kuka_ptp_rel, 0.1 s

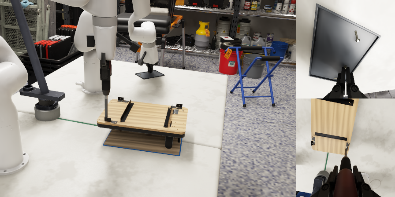R joints 7 -35 26 137 16 75 11, 307 -117 279, 2 1 -100, 26 -97 -1, 34. L joints 2 20 -55 147 48 15 156, 258 697 30, 6 20 -98, -95 32 0, 2. Camera 670 -1010 610, -22 89 -40, 96 26 5

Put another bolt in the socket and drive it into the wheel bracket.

R: GRIP(0.0)
L: GRIP(0.0)
